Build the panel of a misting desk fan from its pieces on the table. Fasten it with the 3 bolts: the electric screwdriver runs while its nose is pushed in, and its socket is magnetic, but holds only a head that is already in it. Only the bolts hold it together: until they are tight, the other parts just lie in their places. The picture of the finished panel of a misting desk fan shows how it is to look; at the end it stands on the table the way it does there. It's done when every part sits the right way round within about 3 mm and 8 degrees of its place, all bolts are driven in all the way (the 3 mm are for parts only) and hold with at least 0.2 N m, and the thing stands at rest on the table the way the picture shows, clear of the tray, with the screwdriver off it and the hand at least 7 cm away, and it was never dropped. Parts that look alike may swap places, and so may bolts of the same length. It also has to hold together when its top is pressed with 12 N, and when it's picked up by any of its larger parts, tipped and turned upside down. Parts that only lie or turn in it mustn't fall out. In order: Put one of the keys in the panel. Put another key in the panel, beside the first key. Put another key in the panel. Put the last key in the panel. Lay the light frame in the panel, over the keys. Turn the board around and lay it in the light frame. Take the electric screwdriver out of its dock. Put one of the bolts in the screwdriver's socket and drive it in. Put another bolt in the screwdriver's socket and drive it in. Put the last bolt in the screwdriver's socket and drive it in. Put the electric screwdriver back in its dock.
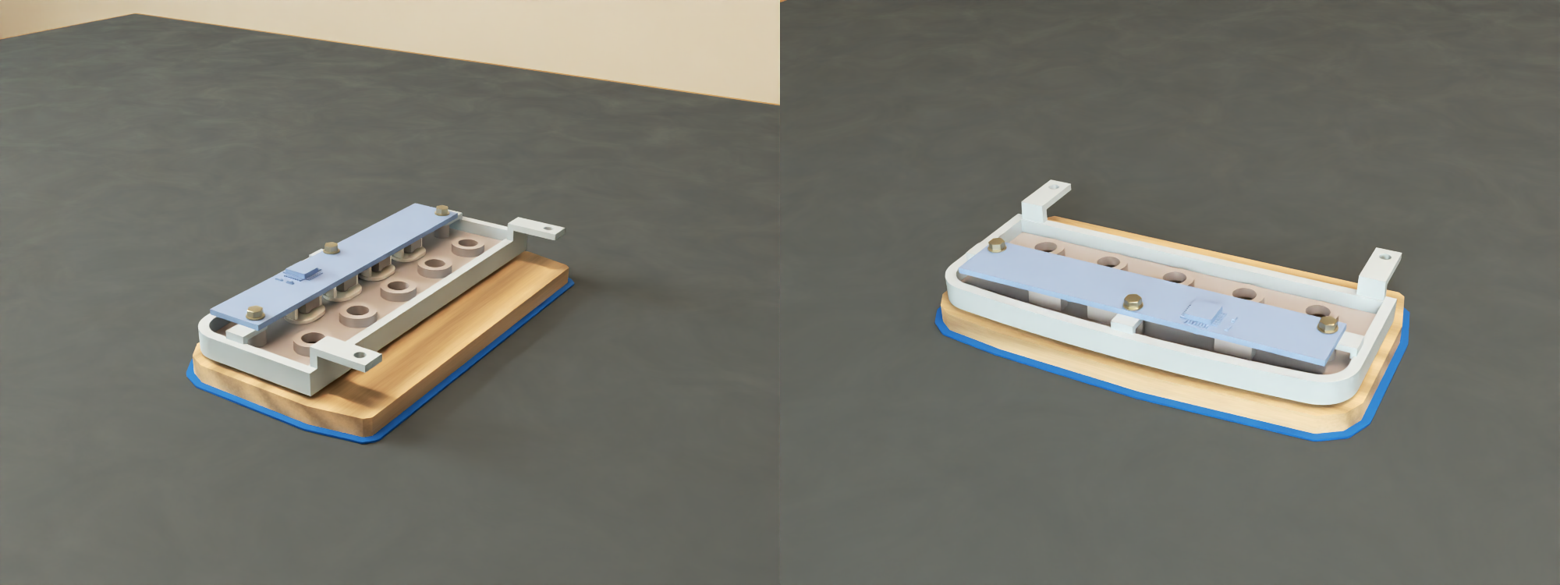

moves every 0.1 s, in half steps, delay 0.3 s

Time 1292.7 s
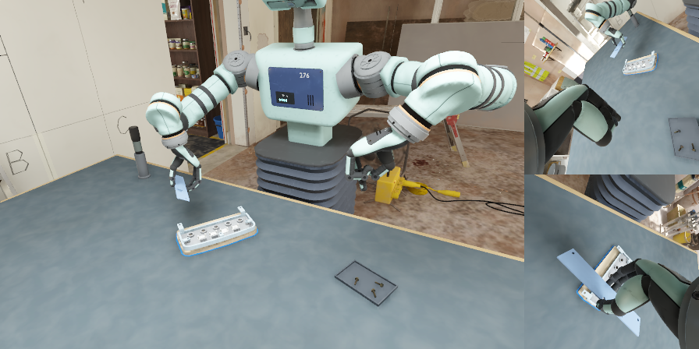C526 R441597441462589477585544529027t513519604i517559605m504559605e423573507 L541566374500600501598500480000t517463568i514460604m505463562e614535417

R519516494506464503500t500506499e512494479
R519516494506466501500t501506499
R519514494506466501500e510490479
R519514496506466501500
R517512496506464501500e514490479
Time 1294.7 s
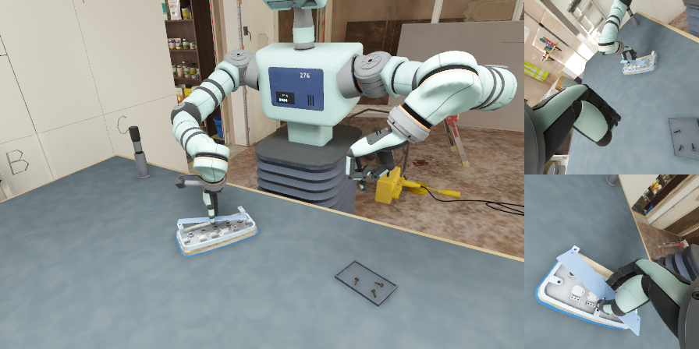C526 R460617432499597477483522596027t513519604i517559605m504559605e439563486 L541566374500600501598500480000t517463568i514460604m505463562e614535417

R508512499506480499500
R504512500504488500500
R502512502502494500500e515502494
hold
R500500502
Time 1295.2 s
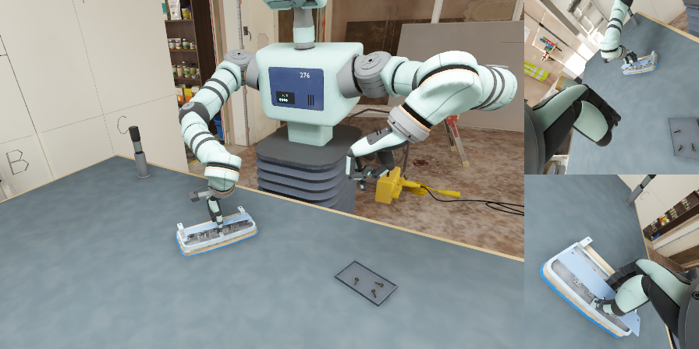C526 R463620430505599487459514590027t513519604i517559605m504559605e446562481 L541566374500600501598500480000t517463568i514460604m505463562e614535417

hold
hold
hold
R500496504
hold
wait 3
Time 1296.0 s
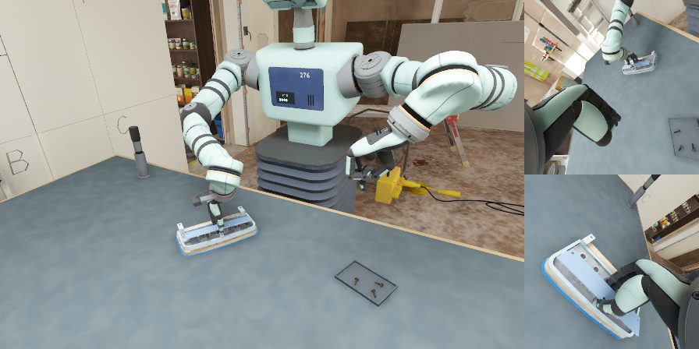C526 R463622430505599487458513590027t513519604i517559605m504559605e447562481 L541566374500600501598500480000t517463568i514460604m505463562e614535417

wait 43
Rt500506499
hold
hold
hold
hold
hold
hold
hold
hold
hold
hold
hold
hold
hold
hold
hold
hold
hold
hold
hold
hold
hold
hold
hold
hold
hold
Rt501506499
hold
hold
hold
Rt500506499
hold
Ri500497500
hold
hold
hold
hold
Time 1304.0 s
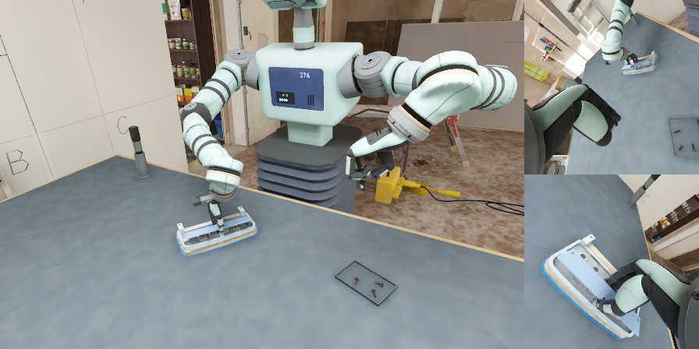C526 R463622430505599487458513590027t513519604i518559606m504559605e447562481 L541566374500600501598500480000t517463568i514460604m505463562e614535417

hold
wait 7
Ri500496499
hold
hold
Ri500497499
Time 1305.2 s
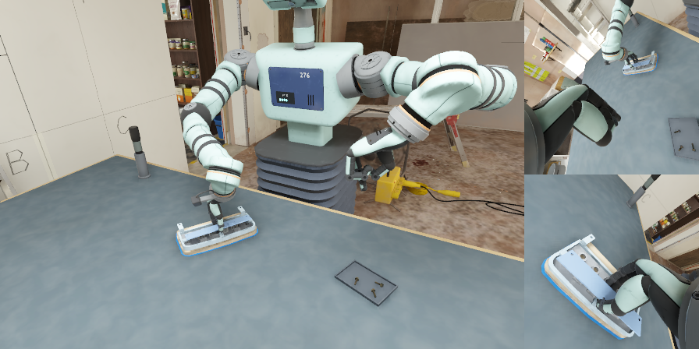C526 R463622430505599487458513590027t513519604i518559606m504559605e447562481 L541566374500600501598500480000t517463568i514460604m505463562e614535417

hold
hold
hold
hold
hold
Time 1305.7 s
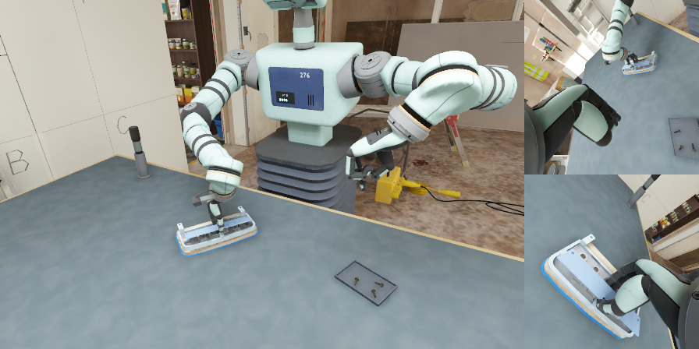C526 R463622430505599487458513590027t513519604i518559605m504559605e447562481 L541566374500600501598500480000t517463568i514460604m505463562e614535417

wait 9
R500492504
R500488504
R495480510498500498500
R492470521495502493500
R482462540491504489500
R471458559488506483500
R464462572484506478500
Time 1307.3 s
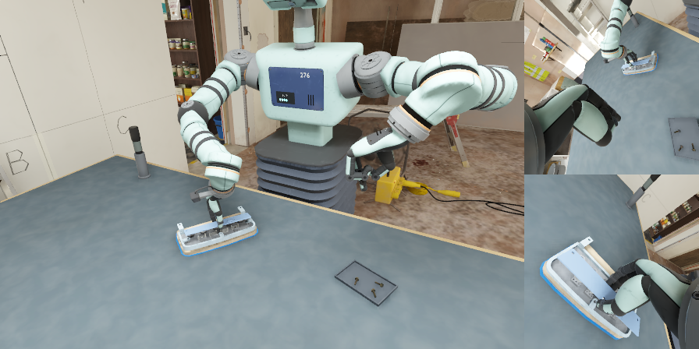C526 R463619431506599486458515590027t513519604i518559605m504559605e445561481 L541566374500600501598500480000t517463568i514460604m505463562e614535417

R459472582481508476500
R457492584481508474500
R459512584481508476500
R461530578482508478500e466564623
R464546571484508478500
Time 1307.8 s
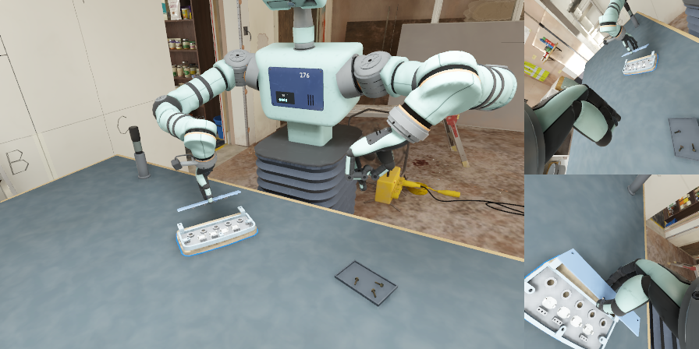C526 R455611448522593469468536587027t513519604i518559605m504559605e421560500 L541566374500600501598500480000t517463568i514460604m505463562e614535417

R472552557486506482500
R479550542489504489500
R487538525493502493500
R497524512
R499510506
